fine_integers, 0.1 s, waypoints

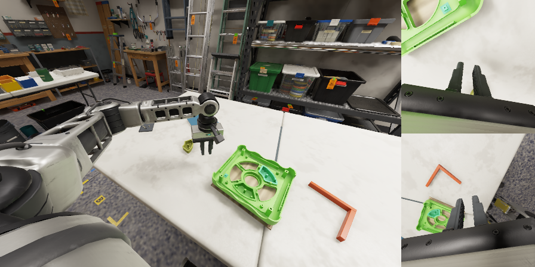R 390 -299 296, 0 0 -100, -87 -50 -1, 17. L 462 217 89, 1 0 -100, -64 77 -1, 19. Base. Head 30 38. Camera 115 43 482, 68 39 -61, 50 -87 0
38975,-29891,29590,-27179,15665,-47,1699,46151,21663,8857,-10647,29463,-40,1887,0,0,0,5237,6621

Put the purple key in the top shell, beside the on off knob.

38976,-29902,29582,-27237,15548,30,1699,47194,24939,8943,-14487,27826,-29,1887,1,2,2,5084,6621
